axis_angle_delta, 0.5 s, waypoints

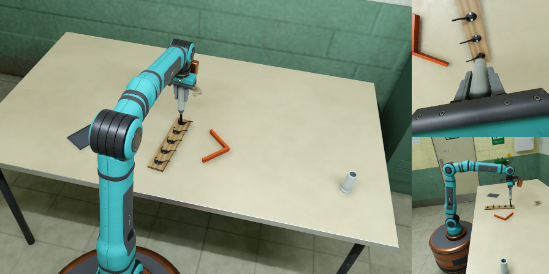R 684 236 166, 1 0 -100, -29 96 0, 30. Base. Camera -300 -555 1199, 59 39 -71, 60 -80 5

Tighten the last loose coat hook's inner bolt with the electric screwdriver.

position: 0.0 0.0 -0.4; rotation: 0.47 0.88 0.00 0.1; gripper: 0.1
